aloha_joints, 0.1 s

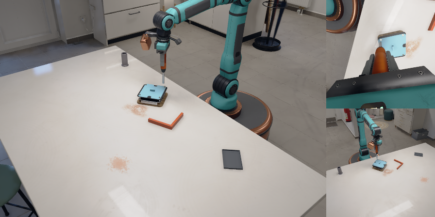R joints -21 -7 107 0 80 50, 548 187 962, 1 0 -100, 48 88 0, 31. Base. Camera 948 1628 1691, -22 -79 -57, -96 27 0
[-0.369, -0.126, 1.866, -0.008, 1.393, 0.872, 0.29, 0.000, 0.000, 0.000]

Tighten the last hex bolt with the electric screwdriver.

[-0.371, -0.126, 1.865, -0.009, 1.395, 0.874, 0.00, 0.000, 0.000, 0.000]
